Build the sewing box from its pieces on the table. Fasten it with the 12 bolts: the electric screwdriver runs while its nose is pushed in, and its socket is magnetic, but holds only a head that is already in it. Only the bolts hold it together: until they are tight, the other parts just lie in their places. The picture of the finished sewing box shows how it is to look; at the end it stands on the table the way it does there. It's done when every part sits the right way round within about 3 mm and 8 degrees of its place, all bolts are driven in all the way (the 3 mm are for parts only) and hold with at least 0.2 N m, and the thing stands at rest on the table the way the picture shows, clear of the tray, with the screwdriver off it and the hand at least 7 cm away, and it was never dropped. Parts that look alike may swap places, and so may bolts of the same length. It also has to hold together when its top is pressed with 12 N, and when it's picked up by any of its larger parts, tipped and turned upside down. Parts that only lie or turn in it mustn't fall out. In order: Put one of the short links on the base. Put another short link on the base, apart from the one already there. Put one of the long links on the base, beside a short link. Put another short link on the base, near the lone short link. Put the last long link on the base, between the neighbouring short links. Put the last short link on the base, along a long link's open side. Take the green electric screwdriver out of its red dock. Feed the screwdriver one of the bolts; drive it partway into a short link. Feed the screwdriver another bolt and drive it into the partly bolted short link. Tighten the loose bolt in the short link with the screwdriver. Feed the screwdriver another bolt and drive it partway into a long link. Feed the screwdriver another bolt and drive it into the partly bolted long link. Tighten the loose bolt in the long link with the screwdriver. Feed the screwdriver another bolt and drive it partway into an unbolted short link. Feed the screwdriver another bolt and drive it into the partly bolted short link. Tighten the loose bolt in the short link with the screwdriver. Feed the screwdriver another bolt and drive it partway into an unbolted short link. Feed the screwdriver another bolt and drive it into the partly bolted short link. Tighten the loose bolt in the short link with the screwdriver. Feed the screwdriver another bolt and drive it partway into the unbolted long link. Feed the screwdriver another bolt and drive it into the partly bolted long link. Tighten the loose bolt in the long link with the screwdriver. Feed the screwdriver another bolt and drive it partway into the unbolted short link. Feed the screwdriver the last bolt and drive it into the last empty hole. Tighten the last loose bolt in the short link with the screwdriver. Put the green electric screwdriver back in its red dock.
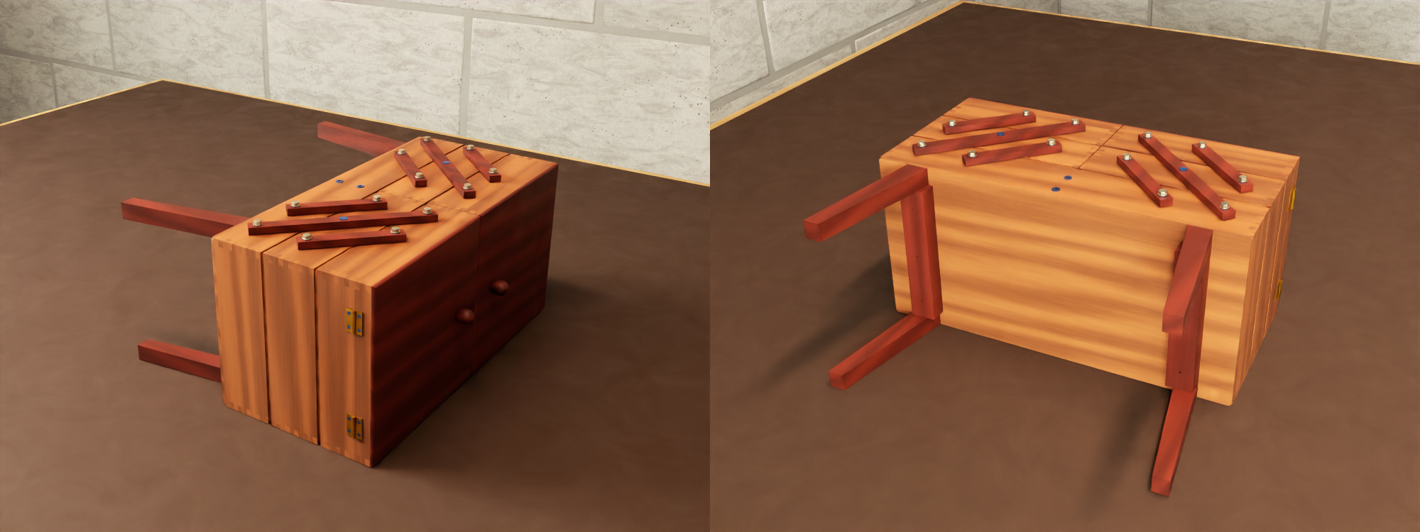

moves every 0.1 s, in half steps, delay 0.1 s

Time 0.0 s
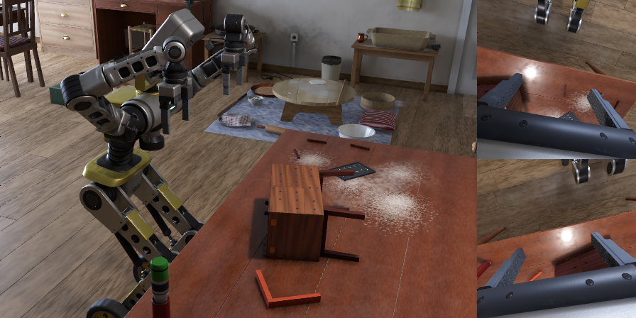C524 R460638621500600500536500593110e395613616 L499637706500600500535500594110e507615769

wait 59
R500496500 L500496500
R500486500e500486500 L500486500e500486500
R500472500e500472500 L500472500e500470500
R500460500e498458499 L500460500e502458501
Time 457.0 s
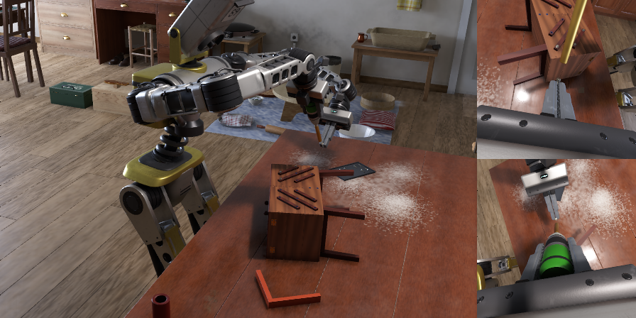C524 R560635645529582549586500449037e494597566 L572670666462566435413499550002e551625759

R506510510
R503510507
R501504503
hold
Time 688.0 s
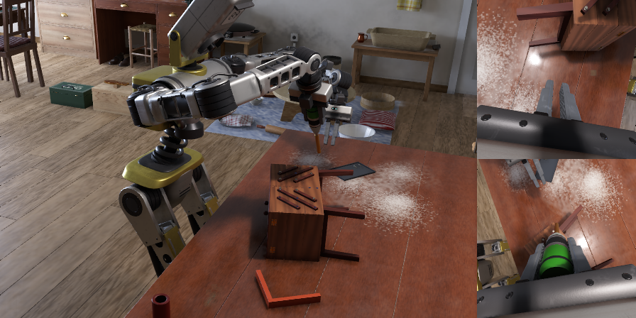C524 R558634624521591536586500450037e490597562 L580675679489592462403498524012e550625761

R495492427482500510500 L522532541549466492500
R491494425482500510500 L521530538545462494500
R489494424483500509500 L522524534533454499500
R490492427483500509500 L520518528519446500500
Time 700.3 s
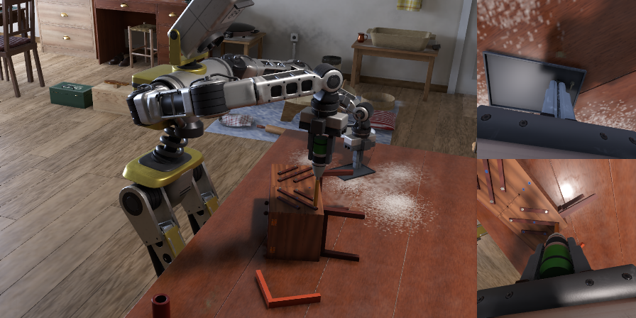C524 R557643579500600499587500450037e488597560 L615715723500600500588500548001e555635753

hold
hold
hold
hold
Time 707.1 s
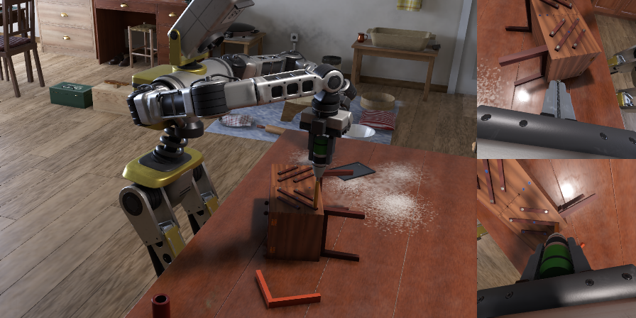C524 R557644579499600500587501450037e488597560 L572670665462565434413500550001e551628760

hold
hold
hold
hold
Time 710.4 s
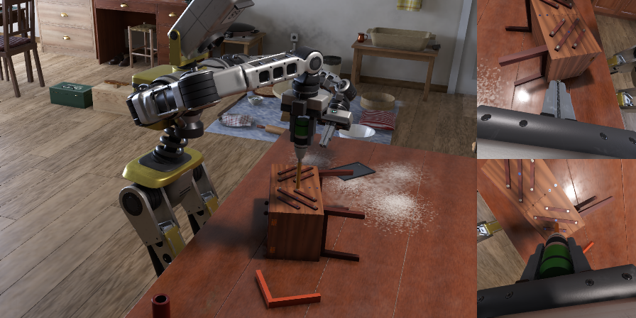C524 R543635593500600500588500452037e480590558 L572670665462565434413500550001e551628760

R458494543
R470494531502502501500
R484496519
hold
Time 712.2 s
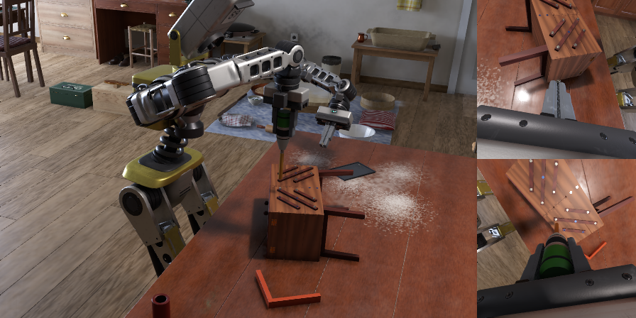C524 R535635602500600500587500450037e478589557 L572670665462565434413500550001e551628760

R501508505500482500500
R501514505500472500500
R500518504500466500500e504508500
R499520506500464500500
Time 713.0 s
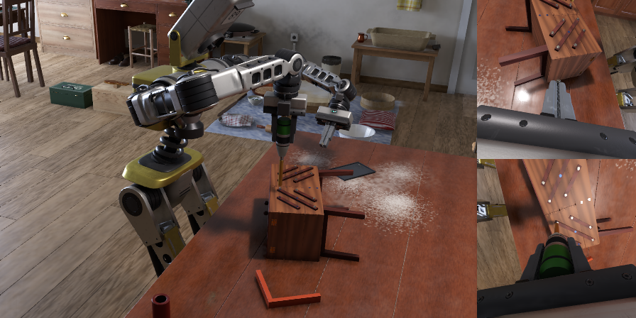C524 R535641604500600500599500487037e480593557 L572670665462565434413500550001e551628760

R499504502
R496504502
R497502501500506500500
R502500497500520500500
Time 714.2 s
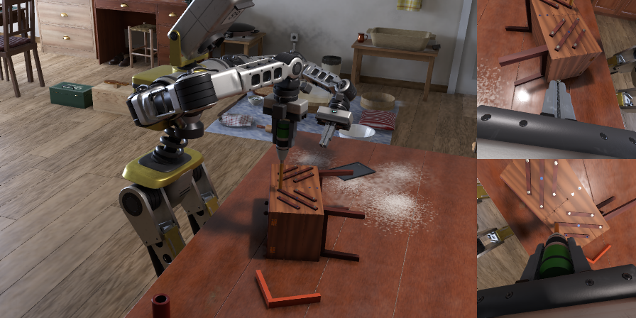C524 R535643603500600500582500442037e480591557 L572669665462565434413500550001e551628760

R502502501500538500500
R500502500500536500500
R502504501500532500500
R503502499502518501500
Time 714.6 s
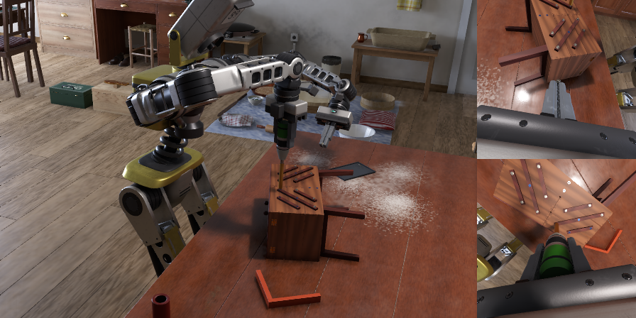C524 R535643603500600500563500422037e480590558 L572670665462565434413500550001e551628760

R501500498
R500500500500500500500
hold
hold
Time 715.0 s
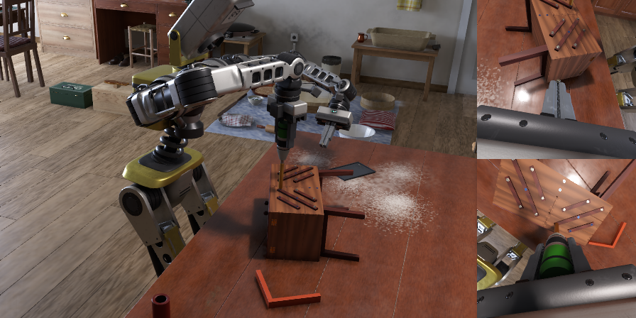C524 R535643603499600500559500419037e480589558 L572670665462565434413500550001e551628760

hold
hold
hold
hold
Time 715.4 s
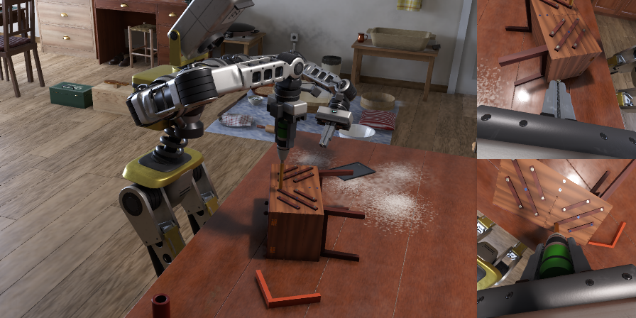C524 R535643603499600500559500419037e480590558 L572670665462565434413500550001e551628760

R502506501
R501510503
R501512503
R499512502
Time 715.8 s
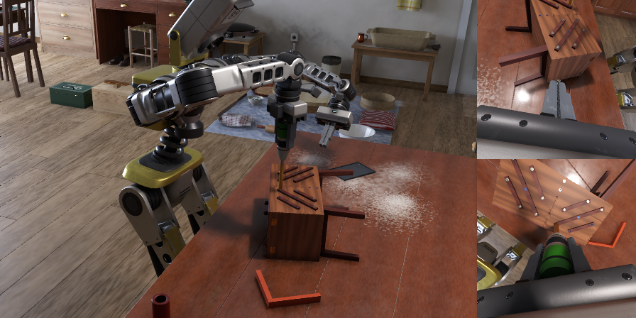C524 R535644604499600499559500419037e480590558 L572670665462565434413500550001e551628760

R500512500
hold
hold
hold
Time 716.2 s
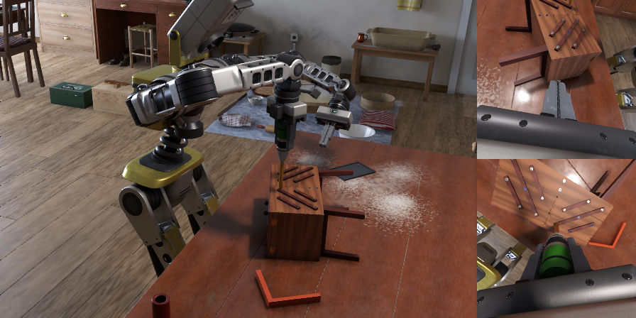C524 R535644604500600499559500419037e480590558 L572670665462565434413500550001e551628760

hold
R499510502
hold
hold
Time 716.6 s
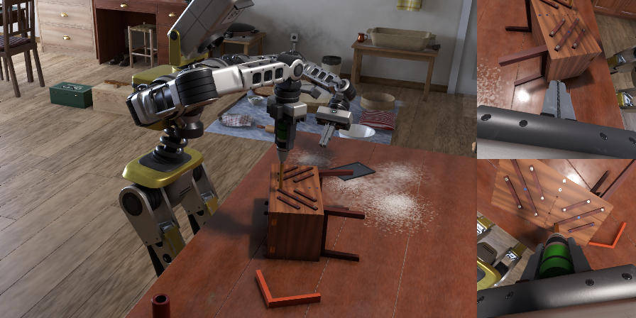C524 R535644604500600499559499419037e480590558 L572670665462565434413500550001e551628760

R502510501
hold
R500512500
hold
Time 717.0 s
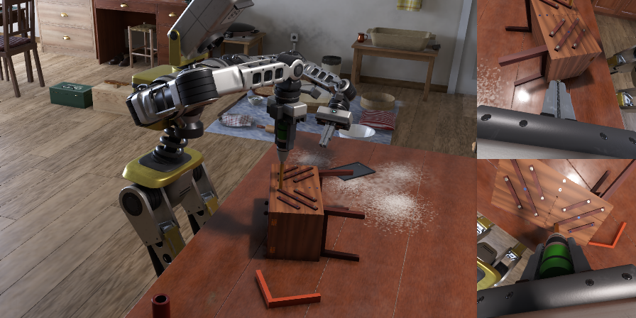C524 R535644604499600499559499419037e480590558 L572670665462565434413500550001e551628760

hold
hold
hold
R500510500
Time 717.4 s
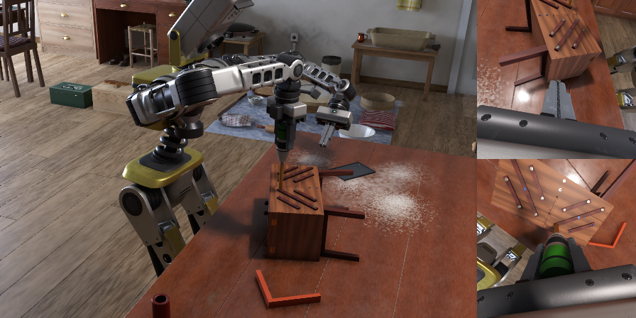C524 R535644604500600499559499419037e480590558 L572670666462565434413500550001e551628760

hold
hold
hold
R500510500
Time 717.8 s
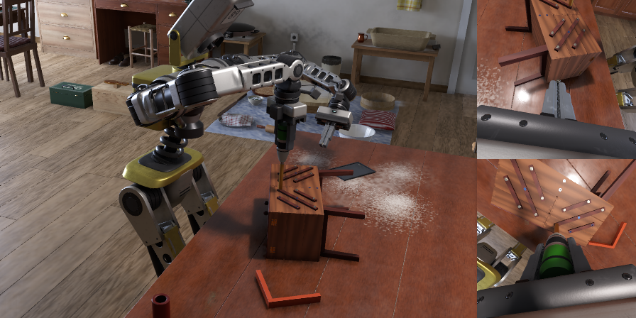C524 R535645604500600499559500419037e480590558 L572670665462565434413500550001e551628760

hold
hold
hold
hold
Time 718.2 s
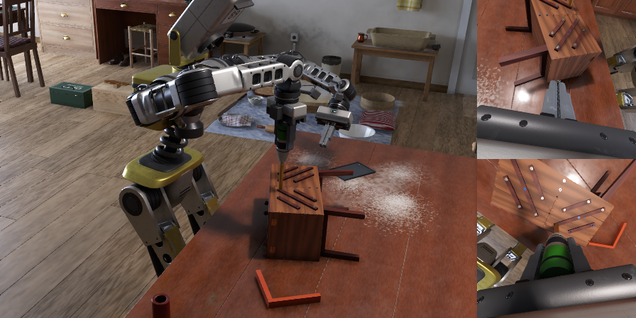C524 R535645604500600499559500419037e480590558 L572670665462565434413500550001e551628760

hold
hold
hold
hold
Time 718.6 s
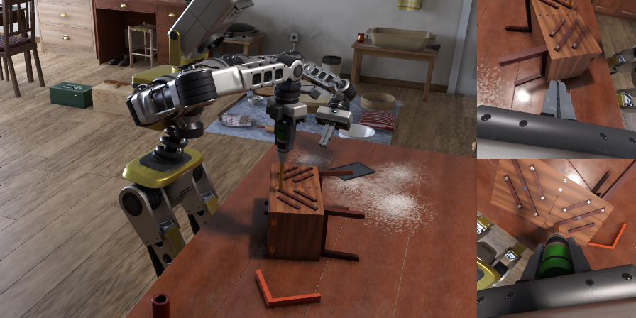C524 R535645604500600499559500419037e480590558 L572670665462565434413500550001e551628760

hold
hold
hold
hold
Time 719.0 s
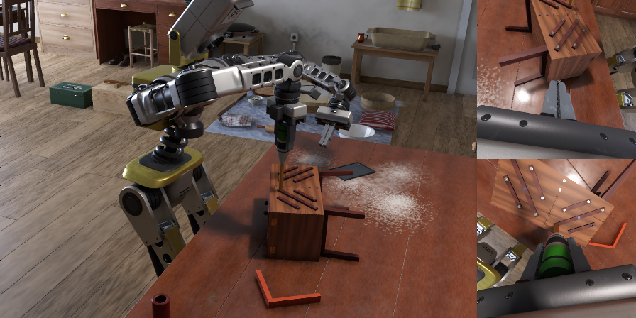C524 R535645604500600499559500419037e480590558 L572670665462565434413500550001e551628760

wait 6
R500504500
R500496500
R500496500502496501500
R500498500502488501500
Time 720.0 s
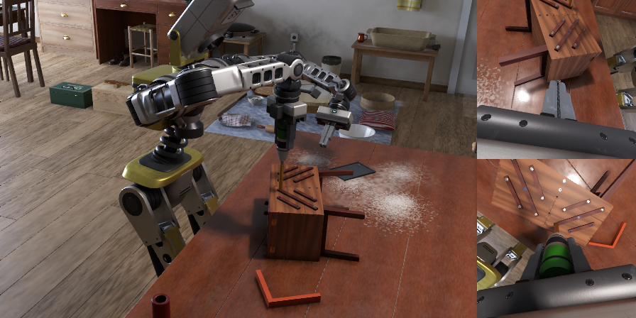C524 R535644603499600500560500420037e480590558 L572670665462565434413500550001e551628760

R499492502
R499482502500496500500
R501480503500498500500
R501488503
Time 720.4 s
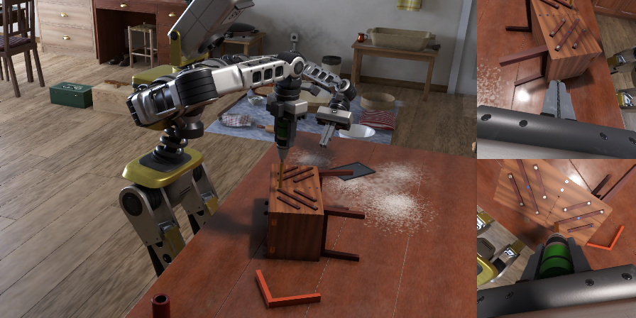C524 R535641604499600500564500423037e480590558 L572670665462565434413500550001e551628760

hold
hold
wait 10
R500492500
R501484503501500498500
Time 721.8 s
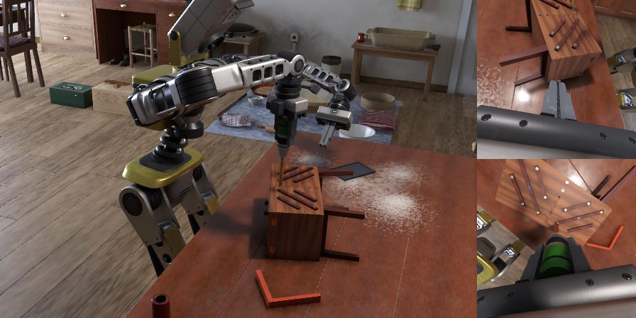C524 R535641604499600500564500423037e480589558 L572670665462565434413500550001e551628760

R508474514505496496500e499488506
R516472528510492492500
R523476544514490488500
R528484551518488485500
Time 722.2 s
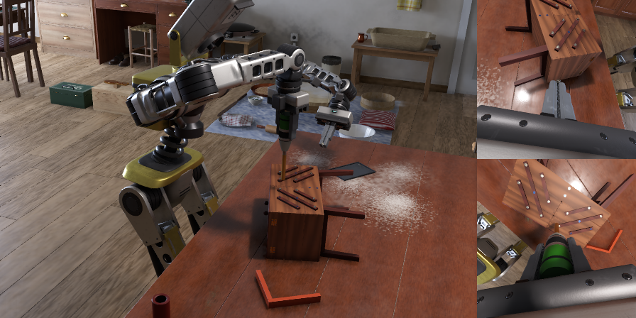C524 R538636608504600505567501425037e480588560 L572670665462565434413500550001e551628760

R531490558519486483500
R533492562520486482500
R536492561520486482500
R536494556520486482500
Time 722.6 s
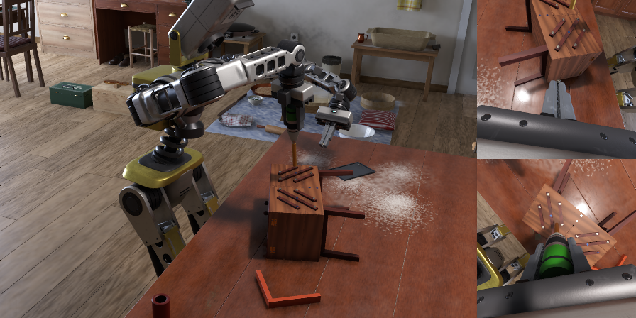C524 R544634621515597520574503433037e485591561 L572670665462565434413500550001e551628760

R537494555519486483500e518514509
R536494556519486483500
R536496556522486483500
R535498558522486483500
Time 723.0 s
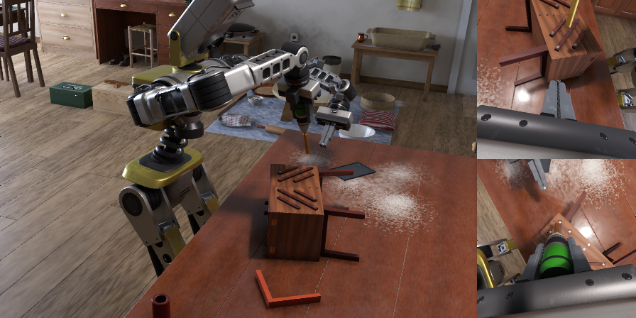C524 R552633633523590536581502442037e489595563 L572670665462565434413500550001e551628760

R537502552518488485500
R532504547514490488500
R523508535511492490500
R512512523
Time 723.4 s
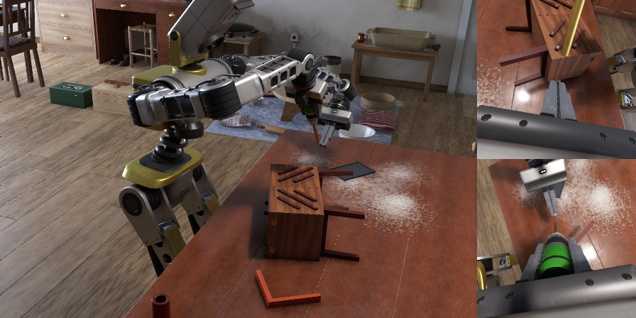C524 R560634644528583549586501449037e495601566 L572670665462565434413500550001e551628760

R505512515
R502510508
hold
R501500498501500498500
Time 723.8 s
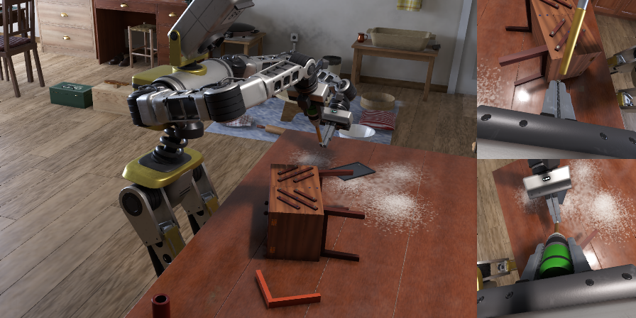C524 R561637647529582550587501450037e496602567 L572670665462565434413500550001e551628760

hold
hold
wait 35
R501500503
R503504507
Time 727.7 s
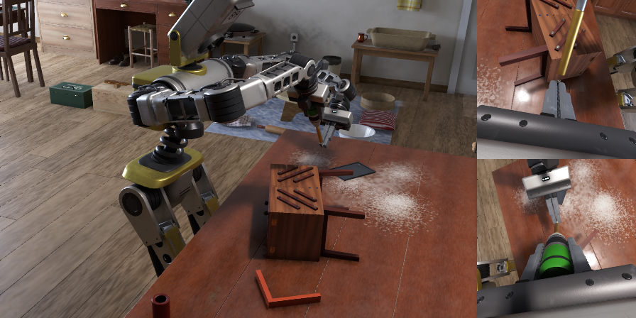C524 R561637647529581550587500450037e496602567 L572670665462565434413500550001e551628760

R505506508
R504508505
R504508505
R503510507
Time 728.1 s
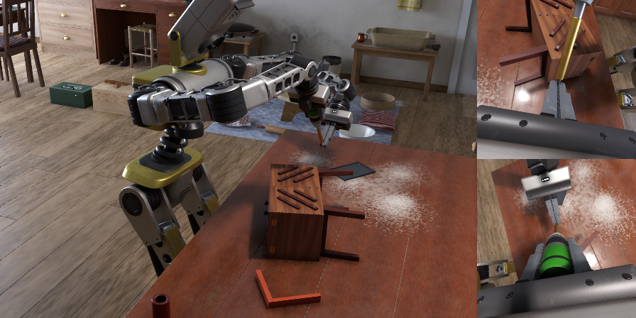C524 R562639648529581550587500450037e497603568 L572670665462565434413500550001e551628760

R503510507
R503510507 L498496499
R503510507
R505510508
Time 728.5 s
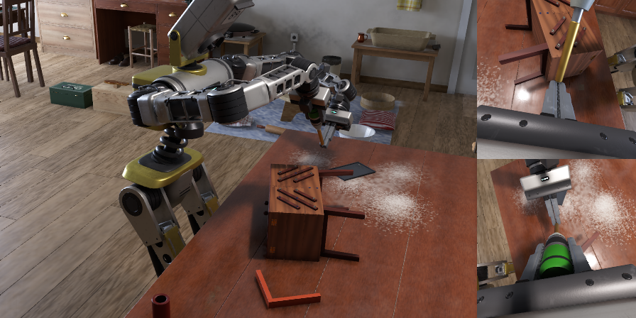C524 R563640649529581550587500450037e498603569 L573670666463566435413500550001e551628760

hold
R502506504
R502502501
R501498498
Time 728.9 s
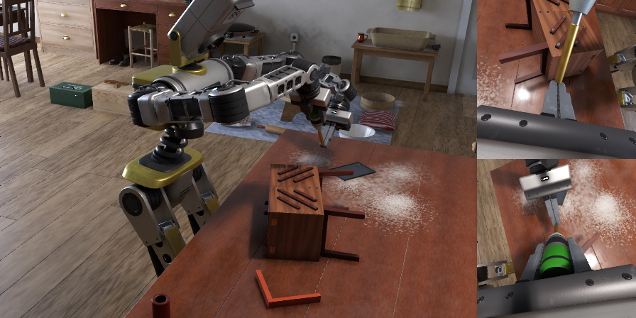C524 R563641649529581551587500450037e498603569 L573670666463567435413500550001e551628760

R499494497
R498492496
hold
hold
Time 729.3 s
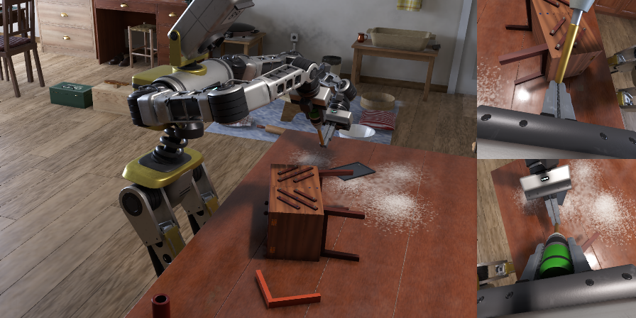C524 R563640649529581550587500450037e498603568 L572670666462566435413500550001e551628760

R501498498
hold
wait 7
L498500499500500500514
L498500499500500500510
